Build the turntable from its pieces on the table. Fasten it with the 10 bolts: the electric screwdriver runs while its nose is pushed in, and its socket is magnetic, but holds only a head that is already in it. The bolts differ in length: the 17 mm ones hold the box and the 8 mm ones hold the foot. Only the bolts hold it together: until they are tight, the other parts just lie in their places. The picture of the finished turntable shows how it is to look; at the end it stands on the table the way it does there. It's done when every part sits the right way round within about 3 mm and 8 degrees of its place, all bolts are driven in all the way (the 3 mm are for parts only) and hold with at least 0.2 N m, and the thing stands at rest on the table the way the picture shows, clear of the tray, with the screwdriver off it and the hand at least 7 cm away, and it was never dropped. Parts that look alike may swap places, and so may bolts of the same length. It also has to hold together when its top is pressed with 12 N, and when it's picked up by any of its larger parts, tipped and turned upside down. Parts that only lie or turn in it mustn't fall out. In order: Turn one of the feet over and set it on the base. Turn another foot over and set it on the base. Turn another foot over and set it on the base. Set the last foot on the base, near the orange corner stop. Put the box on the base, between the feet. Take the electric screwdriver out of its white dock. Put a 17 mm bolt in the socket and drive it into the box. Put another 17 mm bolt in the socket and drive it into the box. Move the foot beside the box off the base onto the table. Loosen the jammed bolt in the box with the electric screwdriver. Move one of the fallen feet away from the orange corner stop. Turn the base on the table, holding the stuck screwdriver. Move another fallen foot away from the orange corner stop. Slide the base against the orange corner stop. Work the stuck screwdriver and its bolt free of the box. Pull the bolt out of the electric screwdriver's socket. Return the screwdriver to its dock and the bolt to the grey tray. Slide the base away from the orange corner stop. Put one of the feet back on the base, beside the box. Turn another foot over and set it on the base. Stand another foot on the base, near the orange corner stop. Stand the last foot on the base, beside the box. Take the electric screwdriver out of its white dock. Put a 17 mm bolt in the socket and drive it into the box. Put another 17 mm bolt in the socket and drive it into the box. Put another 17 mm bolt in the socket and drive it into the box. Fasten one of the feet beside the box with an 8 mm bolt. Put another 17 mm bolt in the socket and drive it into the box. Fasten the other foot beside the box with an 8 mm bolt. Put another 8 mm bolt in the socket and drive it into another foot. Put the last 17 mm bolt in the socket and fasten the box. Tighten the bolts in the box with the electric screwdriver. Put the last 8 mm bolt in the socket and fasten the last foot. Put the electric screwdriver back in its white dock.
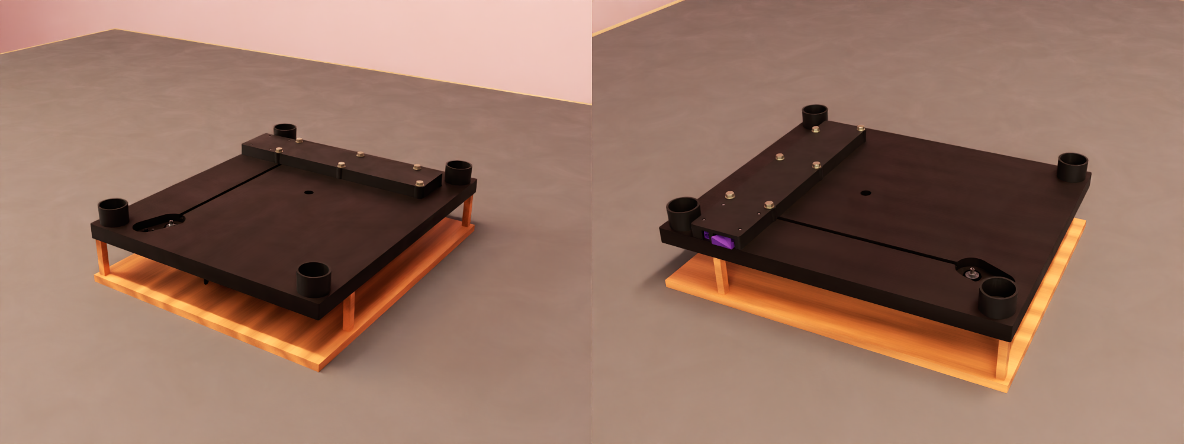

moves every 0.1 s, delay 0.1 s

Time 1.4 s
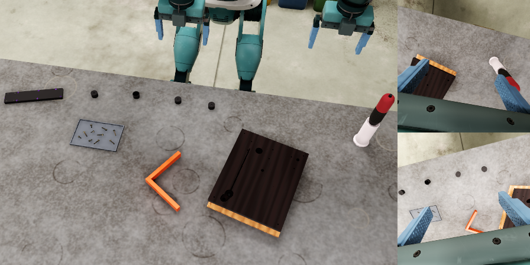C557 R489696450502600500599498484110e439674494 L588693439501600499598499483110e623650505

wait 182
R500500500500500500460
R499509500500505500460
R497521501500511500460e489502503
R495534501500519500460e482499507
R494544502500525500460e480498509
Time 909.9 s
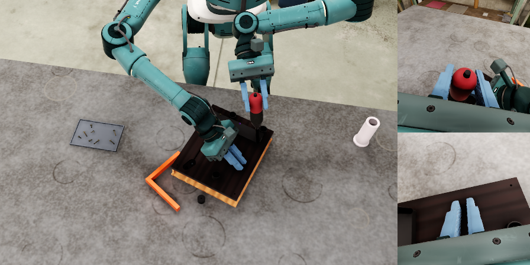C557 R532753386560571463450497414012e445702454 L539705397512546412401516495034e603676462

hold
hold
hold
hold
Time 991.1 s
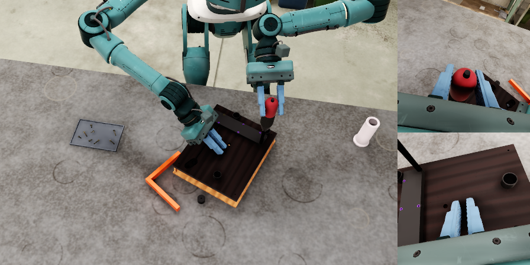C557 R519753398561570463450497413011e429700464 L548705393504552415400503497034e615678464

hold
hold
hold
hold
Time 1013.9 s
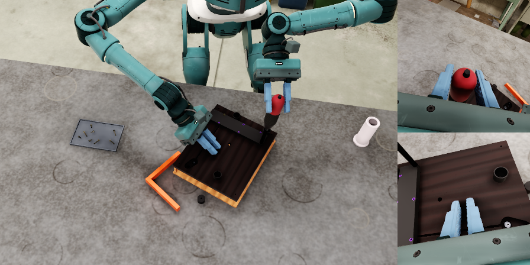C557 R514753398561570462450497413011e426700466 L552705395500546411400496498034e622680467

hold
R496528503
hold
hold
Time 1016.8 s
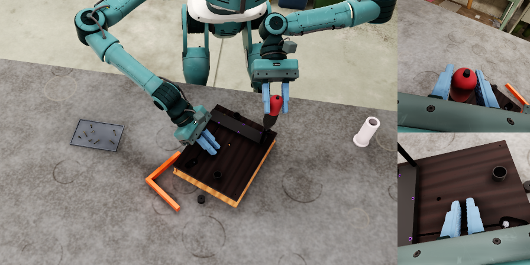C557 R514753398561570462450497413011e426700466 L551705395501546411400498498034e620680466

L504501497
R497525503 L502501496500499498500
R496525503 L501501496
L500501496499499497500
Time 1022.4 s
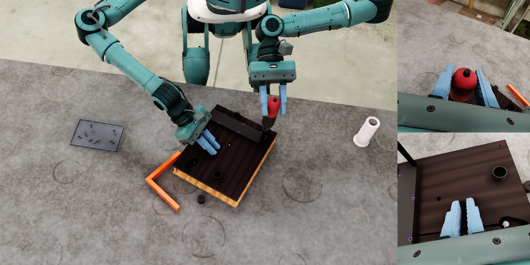C557 R514753398561570463450497413011e426700466 L550705393503546411400500497034e617679465

hold
hold
hold
hold
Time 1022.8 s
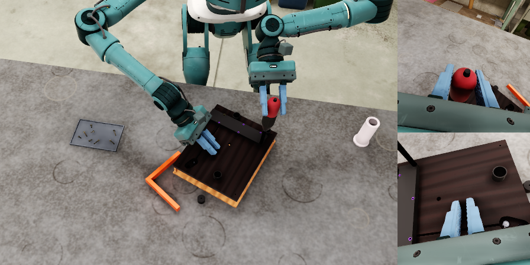C557 R514753398561570463450497413011e426700466 L550705393503546411400500497034e617679465

hold
hold
hold
hold
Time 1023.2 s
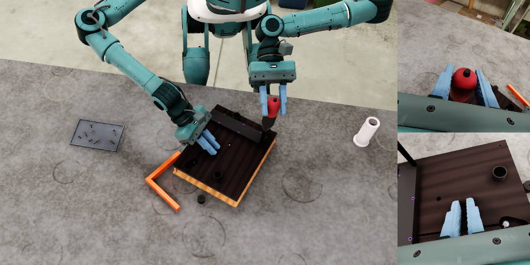C557 R514753398561570463450497413011e426700466 L550705393503546411400500497034e617679465

hold
hold
hold
hold
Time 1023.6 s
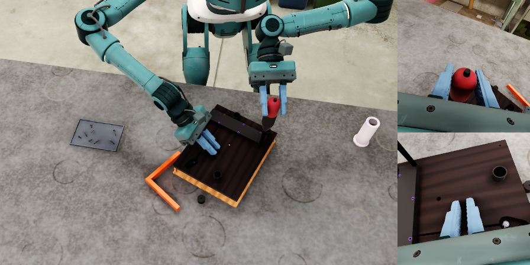C557 R514753398561570463450497413011e426700466 L550705393503546411400500497034e617679465

hold
hold
hold
L499501500
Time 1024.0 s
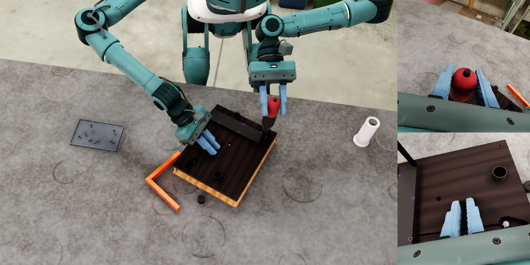C557 R514753398561570463450497413011e426700466 L550705393503546411400500497034e617679465

R496525503 L498501502499500498500
L497501503499500498500
R496526503 L498502502500500498500
L499502501
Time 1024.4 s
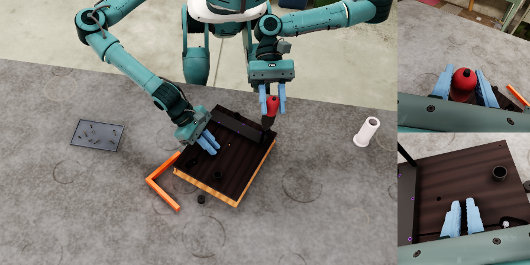C557 R514753398561570463450497413011e426700466 L549704394504544410400501497034e617679465

R496527502
hold
hold
hold
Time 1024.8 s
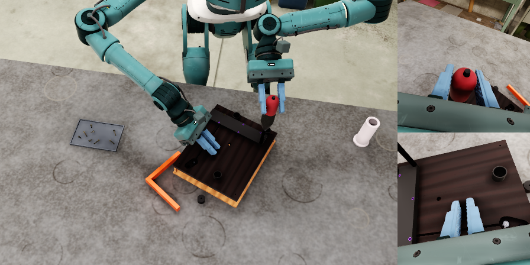C557 R514753398561570463450497413011e426700466 L549704394504544410400502497034e617679465

hold
hold
hold
hold
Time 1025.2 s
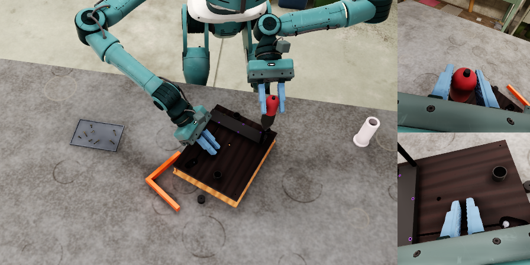C557 R514753398561570463450497413011e426700466 L549704394504544410400502497034e617679465

hold
hold
hold
hold
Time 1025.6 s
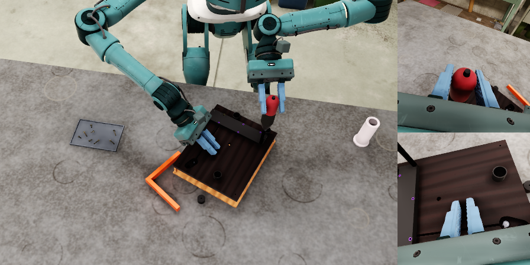C557 R514753398561570463450497413011e426700466 L549704394504544410400502497034e617679465

hold
L499502501
L497502503501500498500
L496502504501500498500
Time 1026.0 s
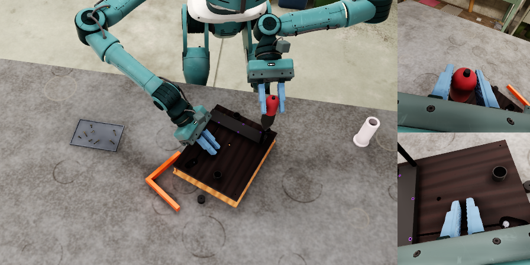C557 R514753398561570463450497413011e426700466 L549704395504543410400502496034e616679465

L496502504501500498500
hold
L497502503
hold
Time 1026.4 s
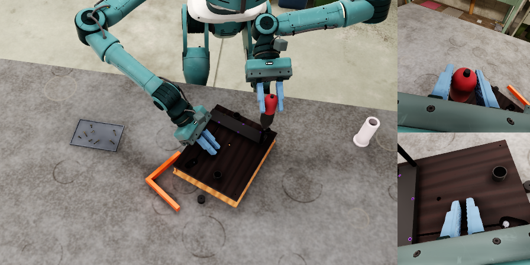C557 R514753398561570463450497413011e426700466 L548704395505542409400503496034e616678465

hold
hold
hold
hold
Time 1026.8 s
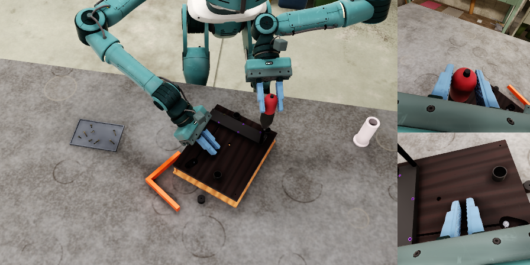C557 R514753398561570463450497413011e426700466 L548704395505542410400503496034e616678465

hold
hold
hold
hold
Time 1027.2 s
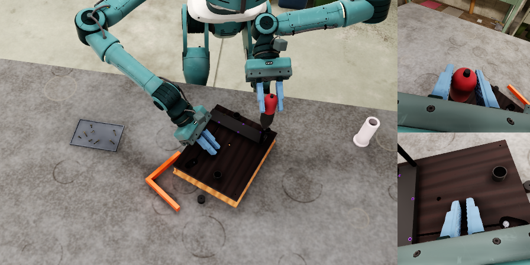C557 R514753398561570463450497413011e426700466 L548704395505542410400503496034e616678465

hold
hold
L497502502
L496502504501501498500
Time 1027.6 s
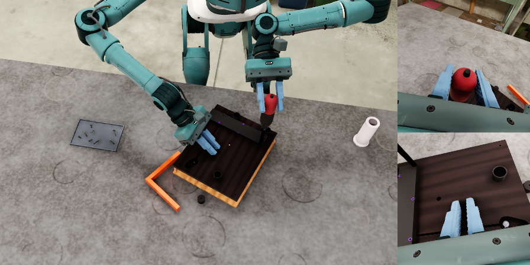C557 R514753398561570463450497413011e426700466 L548704396505542410400503496034e616678465

L494502505
L494503506501501498500
L494503506501501498500
L495503505
